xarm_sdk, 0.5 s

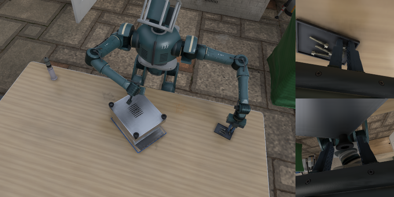R 325 -51 166, -64 -1 -77, 0 -100 1, 46. L 375 597 17, 17 -3 -98, 16 99 0, 10. Base. Camera 1210 154 1332, -58 -9 -81, -23 97 6
right.set_servo_cartesian([324.8, -51.4, 166.1, 179.0, 39.6, -0.9])
right.set_gripper_position(353)
left.set_servo_cartesian([375.0, 596.5, 17.3, -179.9, 10.0, 171.0])
left.set_gripper_position(80)
base.move(0.0, 0.0, 0.0)

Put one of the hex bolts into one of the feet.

right.set_servo_cartesian([326.1, -59.4, 199.1, 179.1, 38.8, -0.9])
left.set_servo_cartesian([383.7, 580.3, 80.6, -177.2, 10.5, 174.6])
left.set_gripper_position(3)
